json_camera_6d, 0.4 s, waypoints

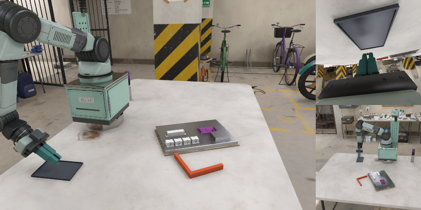R -357 189 766, 76 64 9, 19 -36 91, 6. Camera 1271, -2 -93 -37
{"arm": {"position": [-0.357, 0.189, 0.766], "rotation": [-0.618, 0.679, 0.397, 0.192, -0.360, 0.913], "gripper": 0.006}}

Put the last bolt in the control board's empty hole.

{"arm": {"position": [-0.196, 0.157, 0.755], "rotation": [-0.849, 0.494, 0.187, 0.055, -0.270, 0.961], "gripper": 0.012}}
